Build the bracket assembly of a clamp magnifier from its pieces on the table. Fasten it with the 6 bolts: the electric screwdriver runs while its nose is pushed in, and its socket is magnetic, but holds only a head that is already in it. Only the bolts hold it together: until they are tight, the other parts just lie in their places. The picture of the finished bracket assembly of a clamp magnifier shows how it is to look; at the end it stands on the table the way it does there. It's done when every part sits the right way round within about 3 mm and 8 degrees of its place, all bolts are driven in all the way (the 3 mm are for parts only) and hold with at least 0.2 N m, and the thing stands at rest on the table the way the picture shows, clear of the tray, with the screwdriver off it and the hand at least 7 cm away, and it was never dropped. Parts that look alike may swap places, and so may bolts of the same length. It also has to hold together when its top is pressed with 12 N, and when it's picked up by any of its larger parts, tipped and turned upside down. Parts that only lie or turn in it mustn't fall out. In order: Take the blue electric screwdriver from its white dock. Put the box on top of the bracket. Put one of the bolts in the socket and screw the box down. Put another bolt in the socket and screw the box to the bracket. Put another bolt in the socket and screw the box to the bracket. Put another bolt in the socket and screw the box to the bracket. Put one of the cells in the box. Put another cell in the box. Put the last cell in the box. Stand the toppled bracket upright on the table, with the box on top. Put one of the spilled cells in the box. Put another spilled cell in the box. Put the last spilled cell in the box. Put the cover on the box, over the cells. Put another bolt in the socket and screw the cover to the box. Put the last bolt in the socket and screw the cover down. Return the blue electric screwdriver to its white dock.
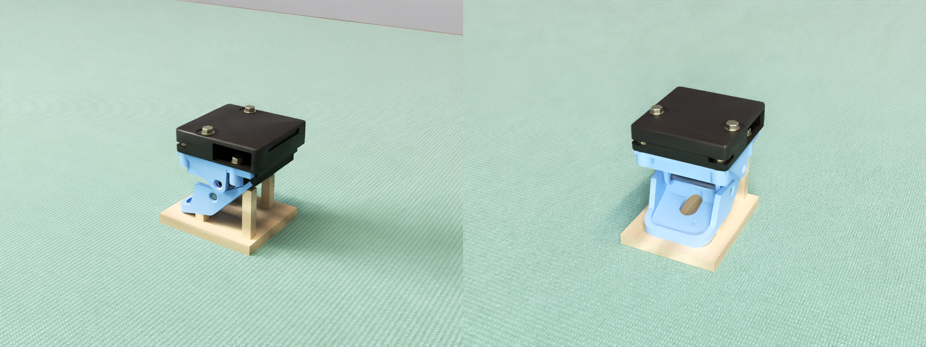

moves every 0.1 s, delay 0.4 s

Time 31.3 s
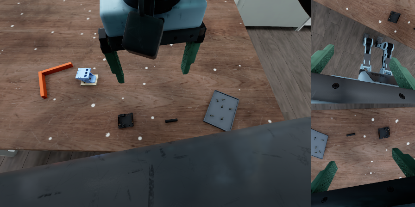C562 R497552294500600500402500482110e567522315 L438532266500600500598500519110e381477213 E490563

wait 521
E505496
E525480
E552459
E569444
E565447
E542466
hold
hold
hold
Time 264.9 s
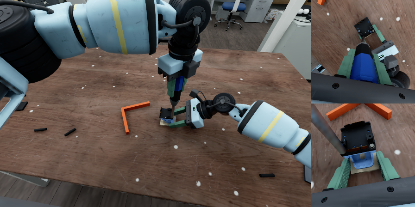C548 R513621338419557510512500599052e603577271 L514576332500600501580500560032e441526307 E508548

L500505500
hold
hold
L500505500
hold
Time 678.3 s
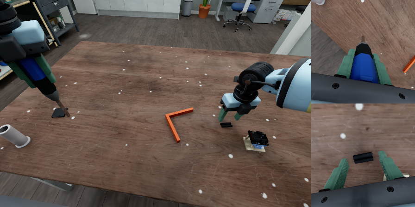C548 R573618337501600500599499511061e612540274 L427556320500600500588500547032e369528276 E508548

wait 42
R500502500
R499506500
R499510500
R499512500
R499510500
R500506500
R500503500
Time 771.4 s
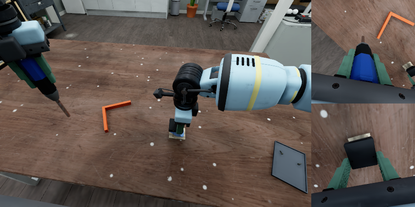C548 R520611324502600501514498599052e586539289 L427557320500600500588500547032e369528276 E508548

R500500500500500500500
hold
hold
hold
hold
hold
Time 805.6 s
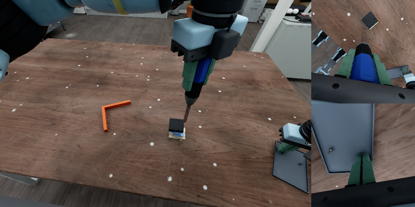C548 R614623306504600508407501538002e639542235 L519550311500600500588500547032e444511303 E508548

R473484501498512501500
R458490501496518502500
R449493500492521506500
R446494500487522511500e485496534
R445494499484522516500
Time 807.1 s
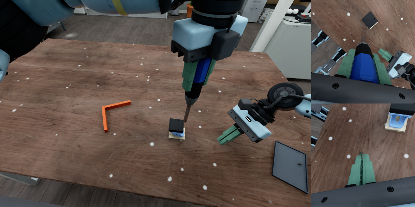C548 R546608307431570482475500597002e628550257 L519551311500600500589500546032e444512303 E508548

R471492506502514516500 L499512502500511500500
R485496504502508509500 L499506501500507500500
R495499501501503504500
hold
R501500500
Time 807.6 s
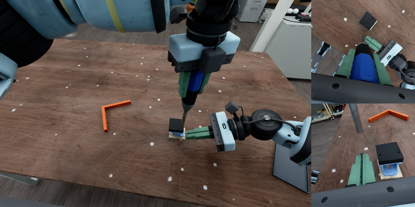C548 R521602310406533510510500599002e626564253 L519558312500600500597500526032e443517305 E508548

hold
hold
hold
hold
hold
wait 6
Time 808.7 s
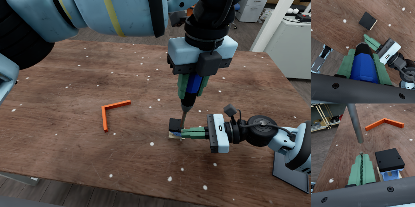C548 R519602310405530512513500599002e626566253 L518559312500600500597500523032e443517305 E508548

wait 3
L501502498500501500500
L502506497
L502508497500502500500
L502507497
L502505498
L501503499500501500500
L500502500
hold
L499500500500499500500
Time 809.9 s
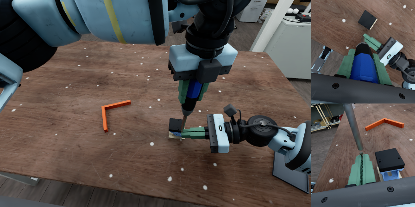C548 R519602310405530512513500599002e626566253 L519562311500600500598500521032e443520306 E508548

L498499499500497500500
L499499498500497500500
R500499500 L501499498500497500500
L502500500499497500500
L502500501499497500500
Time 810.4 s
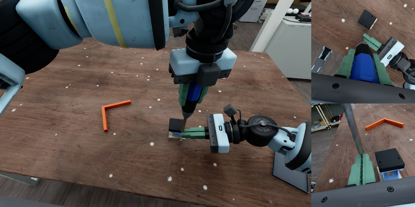C548 R519602310405530512513500599002e626566253 L519564311500600500598500521032e443520306 E508548

L500500500499500500500
L499501499500503499500
L499500499500504499500
L500500500499504500500
L500500500499501500500
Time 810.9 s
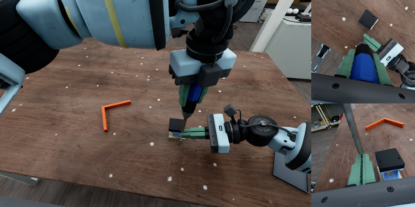C548 R520602310405530512513500599002e626566253 L520564311499600500596501526032e444520306 E508548

L500500500500498500500
hold
hold
hold
hold
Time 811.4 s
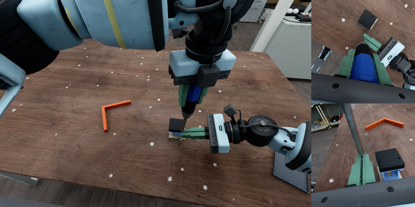C548 R519602310405530512513500599002e626566253 L519564311500600500598500522032e443520306 E508548

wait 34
R500500500500501500540
R500500500500501500540
R500500499500500500540
R500500499500500500540
R500500500500500500540
R500501500500500500529
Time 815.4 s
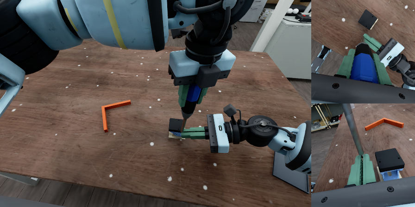C548 R519602310405530513514500599017e626566253 L519564311500600500597500523032e443520306 E508548

hold
R500500500
hold
hold
hold
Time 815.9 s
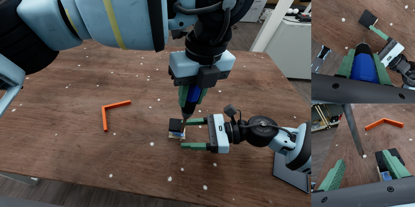C548 R519602310405530513514500599075e626566252 L519564311500600500597500523032e443520306 E508548

R504500500
R510501499
R518504501500500498500
R523507505499500495500
R519511514499500490500 L500498500
R510517522498500485500 L499497501
R504520525498500483500e486479530 L499497507
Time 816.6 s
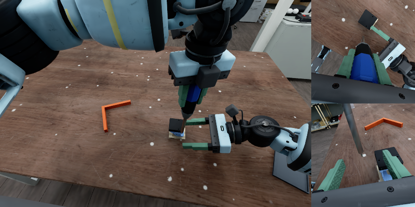C548 R522602310406530513514500599075e628566250 L519564311500600500597500523032e443520306 E508548

R501522524498500483500 L500498515
R490523518498500489500 L501500520
R477524510499500495500 L501502523
R475521504 L501502523
R481514502 L500500523
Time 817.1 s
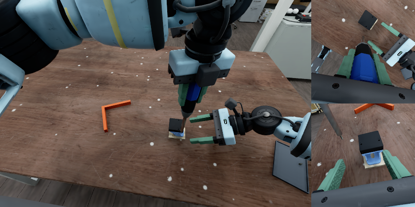C548 R529611320415552512514499599075e623557260 L519564313500600500597500523032e443520306 E508548

R488508501 L500502520
R493505500 L501506517
R496503500 L502510510
R498501500500500500460 L501511504
R500500499500500500460 L500509500
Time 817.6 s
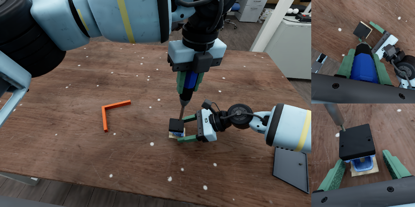C548 R519621324419558511513500599075e615561268 L519565326500600500597500523032e446522306 E508548

R500500499500500500460 L500506500
R500500500500500500460
R500500500500500500490
R500500500500500500490 L500499499
R500500500500500500490
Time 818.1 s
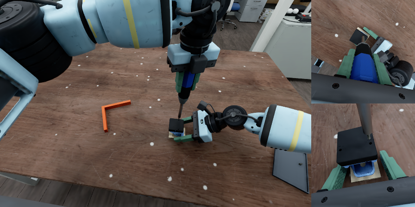C548 R518622324419558511513500599053e614561269 L520570329500600500597500523032e446525307 E508548

hold
hold
hold
hold
hold
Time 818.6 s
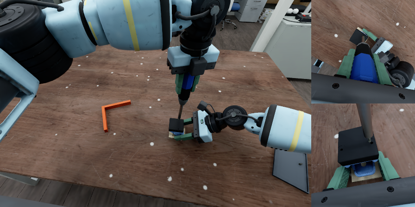C548 R518622324419558511513500599052e614561269 L520571329500600500597500523032e446526307 E508548

hold
hold
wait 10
L501500501
L501501502
L501501501
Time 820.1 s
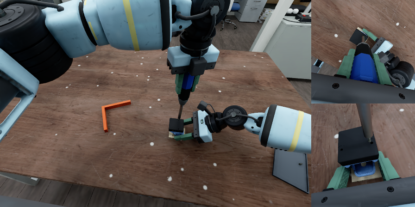C548 R518622324419558511513500599052e614561269 L520571329500600500597500523032e446526307 E508548

L500501500
L500501500
L499501500
L499501500
L499502501
hold
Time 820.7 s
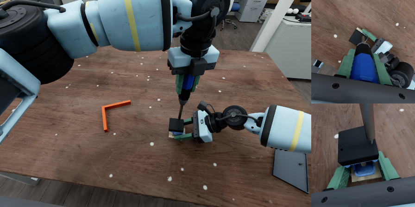C548 R518622324419558511513500599052e614561269 L520572329500600500597500523032e447526307 E508548

hold
hold
hold
hold
hold
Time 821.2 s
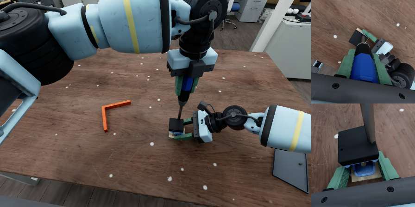C548 R518622324419558511513500599052e614561269 L520573330500600500597500523032e446527307 E508548

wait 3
L500500500
L500503500
L500505500
L500506500
hold
hold
L500505500
hold
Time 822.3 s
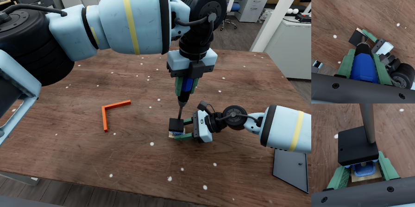C548 R518622324419558511513500599052e614561269 L520574330500600500597500523032e446527307 E508548

hold
hold
L500505501
hold
hold
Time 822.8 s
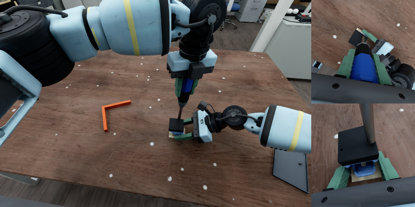C548 R518622324419558511513500599052e614561269 L520574330500600500597500523032e446528307 E508548

hold
hold
L500505500
hold
hold
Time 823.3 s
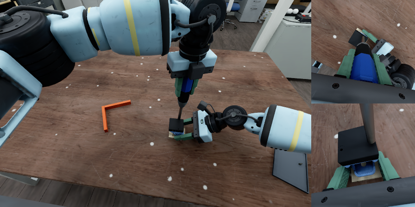C548 R518622324419558511514500599052e614561269 L520574330500600500597500523032e447528307 E508548

hold
hold
L500505500
hold
hold
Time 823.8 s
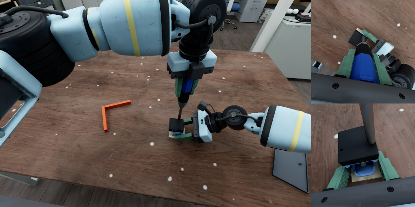C548 R518622324419558511514500599052e614561269 L520575330500600500597500523032e447528307 E508548

L500505501
hold
hold
L500505500
hold
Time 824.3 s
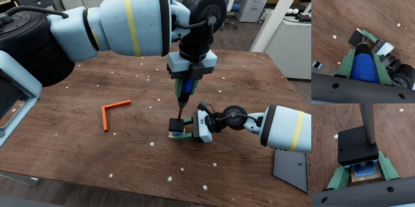C548 R518622324419558511514500599052e614561269 L520575330500600500597500523032e447528307 E508548

hold
hold
hold
L500506500
hold
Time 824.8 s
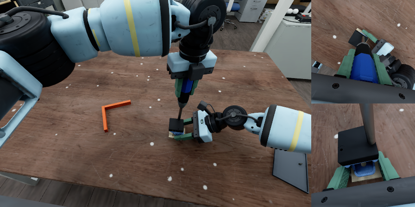C548 R518622324419558511514500599052e614561269 L520575330500600500597500523032e447528307 E508548

L500505501
hold
hold
L500505500
hold
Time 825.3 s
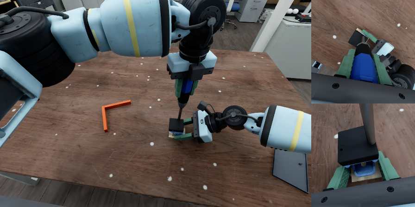C548 R518622324419558511514500599052e614561269 L520575330500600500597500523032e447528307 E508548

hold
hold
L500506500
hold
L500505501
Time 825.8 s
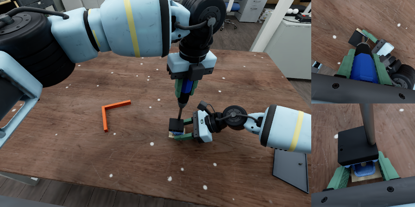C548 R518622324419558511514500599052e614561269 L520575330500600500597500523032e447528307 E508548

hold
hold
hold
hold
hold
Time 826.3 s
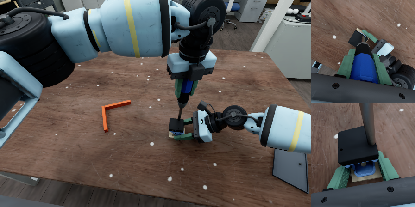C548 R518622324419558511514500599052e614561269 L520575330500600500597500524032e447528307 E508548

hold
Le501525503
hold
hold
hold
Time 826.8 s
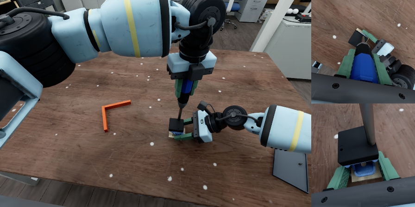C548 R518622324419558511514500599052e614561269 L520575330500600500597500523032e447528307 E508548

hold
L500504500
L500502501
L499499501
L499496501
L499491501
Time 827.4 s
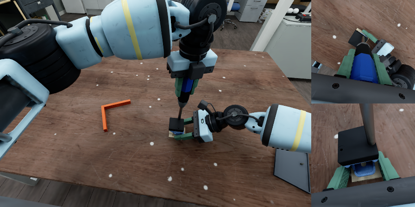C548 R518621324419558511514500599052e614560269 L520574329500600500597500523032e447532308 E508548

L500485501
L500479500
L500478498e502484497
L500482499e500483497
Re502502500 L500489500
